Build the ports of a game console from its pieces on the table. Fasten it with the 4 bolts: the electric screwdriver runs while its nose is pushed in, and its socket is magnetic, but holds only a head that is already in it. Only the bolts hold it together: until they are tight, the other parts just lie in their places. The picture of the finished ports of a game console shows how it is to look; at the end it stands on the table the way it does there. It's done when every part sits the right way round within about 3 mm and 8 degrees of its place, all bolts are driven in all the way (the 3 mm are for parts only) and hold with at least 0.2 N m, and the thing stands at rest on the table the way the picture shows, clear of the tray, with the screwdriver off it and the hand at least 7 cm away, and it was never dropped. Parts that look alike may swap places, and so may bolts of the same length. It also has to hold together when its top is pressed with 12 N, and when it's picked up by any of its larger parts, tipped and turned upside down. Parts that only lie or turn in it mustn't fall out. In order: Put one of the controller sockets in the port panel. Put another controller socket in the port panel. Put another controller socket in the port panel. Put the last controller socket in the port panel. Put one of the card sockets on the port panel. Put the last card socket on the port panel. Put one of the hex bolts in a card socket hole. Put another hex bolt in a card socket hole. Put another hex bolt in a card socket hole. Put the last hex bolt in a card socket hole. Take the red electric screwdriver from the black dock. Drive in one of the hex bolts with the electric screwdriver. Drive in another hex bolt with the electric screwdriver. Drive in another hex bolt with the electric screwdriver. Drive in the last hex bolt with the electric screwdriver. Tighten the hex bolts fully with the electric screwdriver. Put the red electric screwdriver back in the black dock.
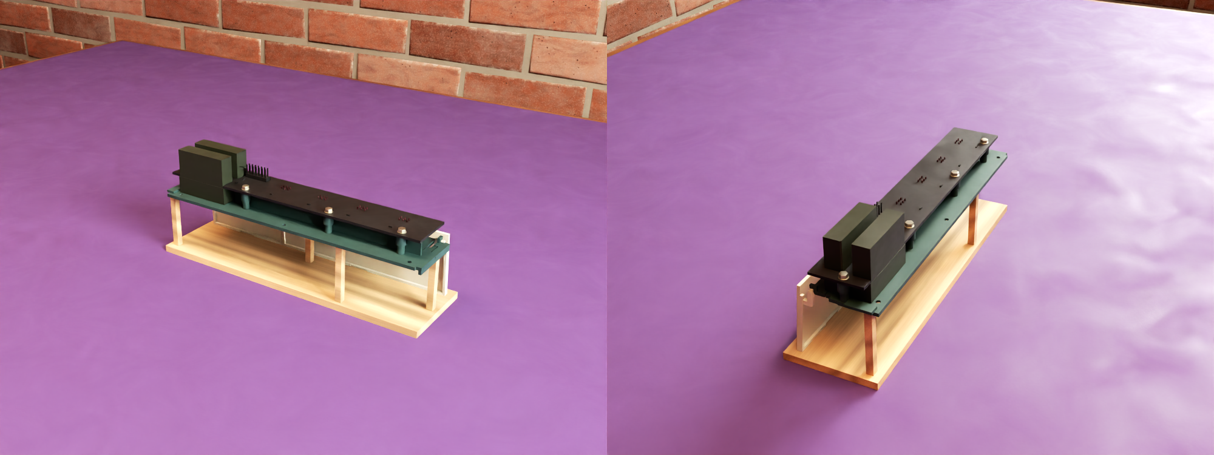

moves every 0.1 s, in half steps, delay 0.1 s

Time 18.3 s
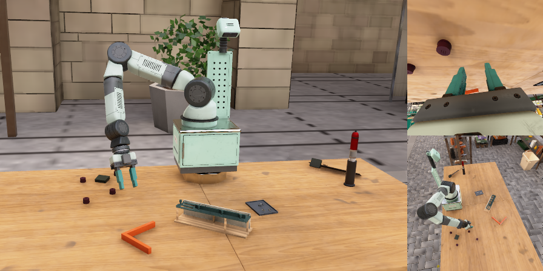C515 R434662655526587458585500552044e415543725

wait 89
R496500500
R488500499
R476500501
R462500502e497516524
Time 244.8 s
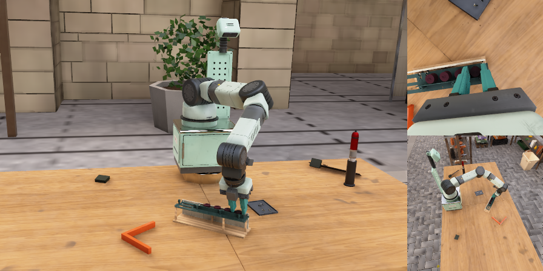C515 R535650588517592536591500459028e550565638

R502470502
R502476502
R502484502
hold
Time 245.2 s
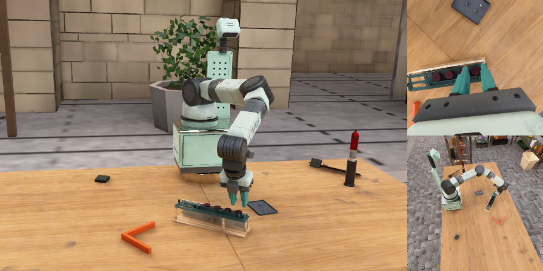C515 R535644588517592536591500459028e550562639

hold
R500500500
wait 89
R498500500
R490500502500504500500e502504500
R476500505498508502500
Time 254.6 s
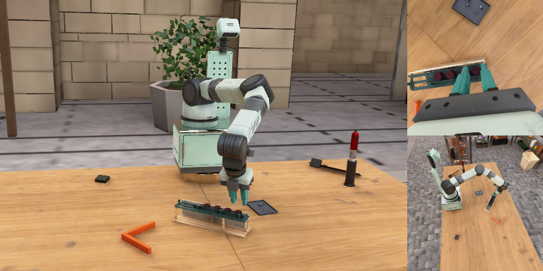C515 R535644588517592537591500459028e550562639

R455498510498516502500
R435496515496524502500
R417494522496530504500e486480495
R407490530494534504500
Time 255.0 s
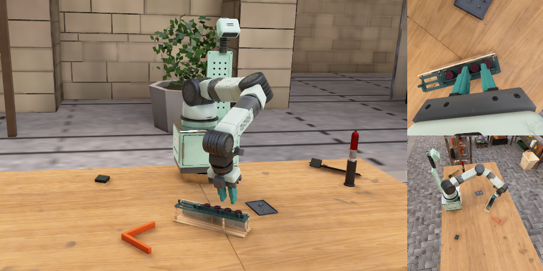C515 R525644591520593532585500447028e549560638

R400490535494536504500e480478493
R398492539496536506526
R404496540496536506500
R400498541496538506538e469490485
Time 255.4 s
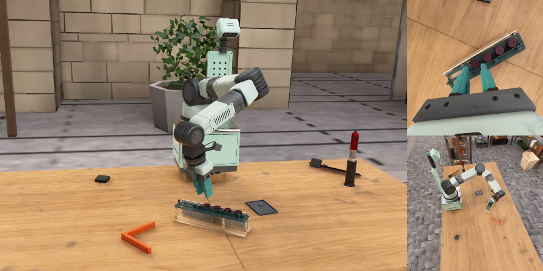C515 R504642598524594523568500427028e545555637

R404502546498536506500
R406504548498534508500
R408506548498536508500e459500480
R406508550498536506500
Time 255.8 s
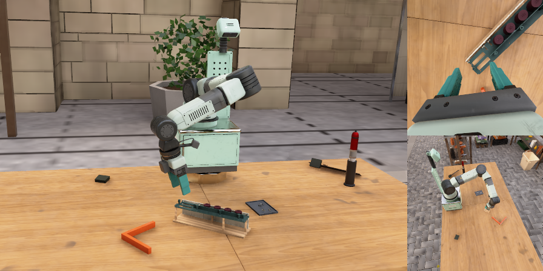C515 R482643609525596512544500410066e535553633

R405508554498536506500e449508478
R405504558498536508500
R407506560498536508500
R411508560500536508500e439512481
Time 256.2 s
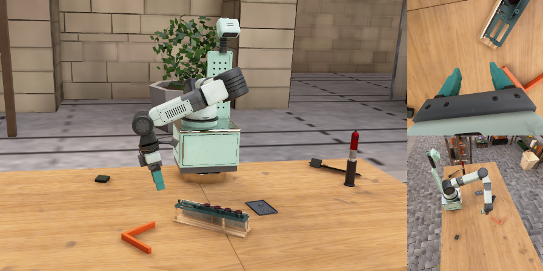C515 R462644620523597504519500402066e523554628

R413506562500538508500
R411504566500538508500
R417502566500536508500e431512487
R423506569502536506500
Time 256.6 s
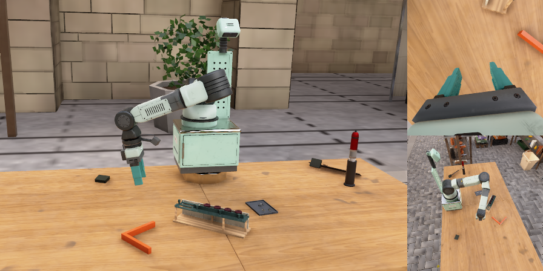C515 R446645632518598499496499400066e513556626

R425508571502538506500
R421510574502538508500e422518496
R426512579504538508500
R428514585504538508500e418526502
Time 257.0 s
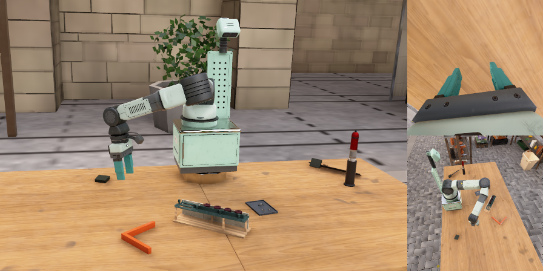C515 R431647647513599496469500405066e497559624

R432518585504538508500
R434520587504538508500e415528512
R440520587504538506500
R442520591506540506500e417530520
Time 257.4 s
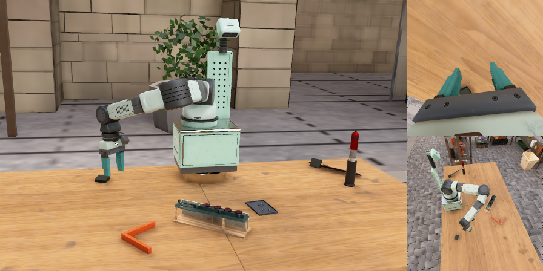C515 R415651667506600495442500419066e475565627

R444520592506540506500
R448520590506538506500e423530528
R454518582506534506500
R461518570506530504500
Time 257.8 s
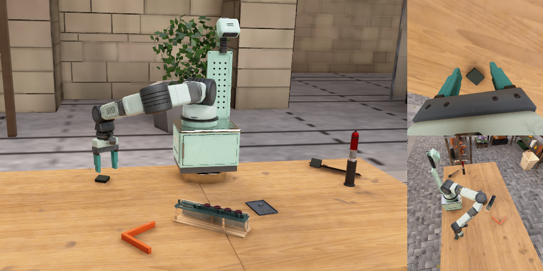C515 R406654684502600498424500436066e462569631

R470514549504522502500e457520522
R478510533502516502500
R487504515
hold
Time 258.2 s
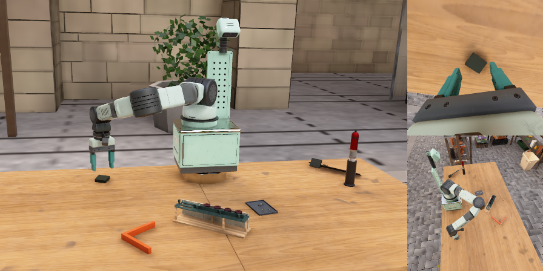C515 R400657693500600500415500448066e453573636

hold
hold
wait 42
R500500500502504502500
R498500500506506504500
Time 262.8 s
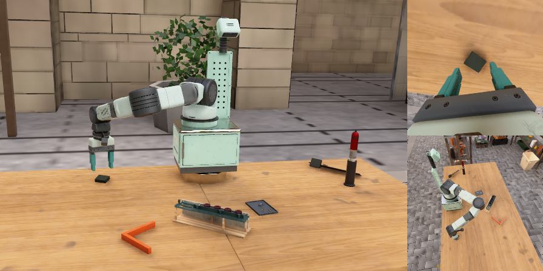C515 R400657693500600500415500448066e452573636

R496500498512512507500
R496500498518516507500
R498502498522522509500
R496502498524524511500e551534476
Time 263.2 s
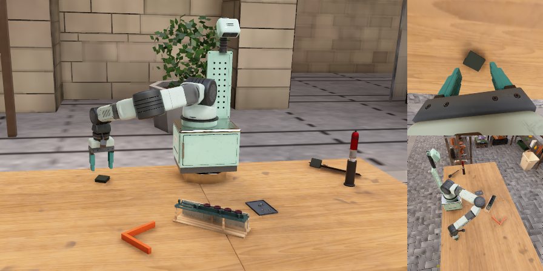C515 R399657693496599510410500456066e459576632

R498502498528526511500
R498502500530526509500
R498502500530526509500
R496502498528526507500
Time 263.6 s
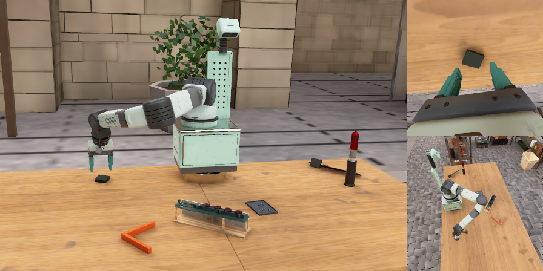C515 R398657693492596527404500471066e466582629

R498502498528526505500
R500500498530526505500e522554501
R500498500530526503500
R500500498530528501500
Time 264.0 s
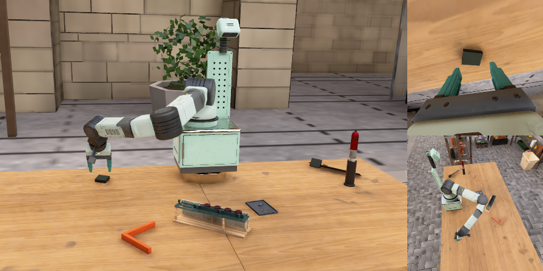C515 R398658692496587550400500492066e473594629

R502498498530528499500e492526510
R504498496528526499500e484514509
R502500496528526497500e478508509
R502502496526524497500e471508513
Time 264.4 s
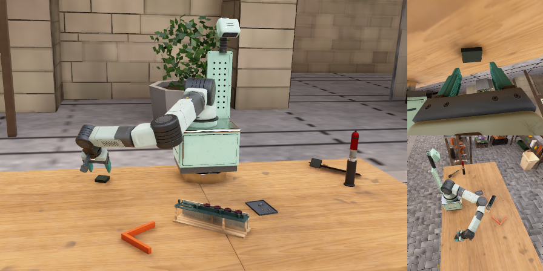C515 R398657692507574566401500511066e470598631

R502510496522520497500e471510515
R500520496516514497500
R500532498510510498500e475508513
R500536500
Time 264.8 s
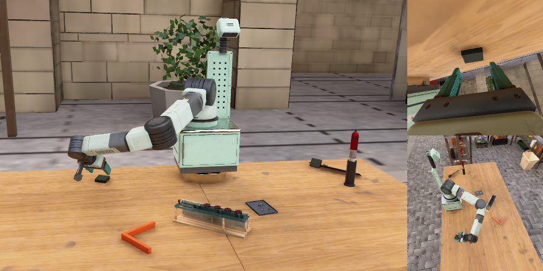C515 R399659691517565574403500523066e466600633

R500534498500502500500
R500528498e492502506
R500520498
R502510498e494488500
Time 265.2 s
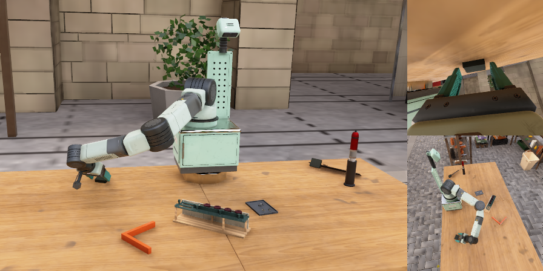C515 R399666691520563575403499526066e463601634

R502504500
hold
hold
R500500500500500500460
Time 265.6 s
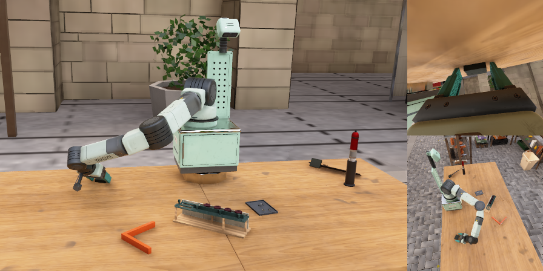C515 R399667691520563575403499526066e462600634

R500500500500500500460
R498500500500500500460
R498500500500500500460
R500500500500500500490
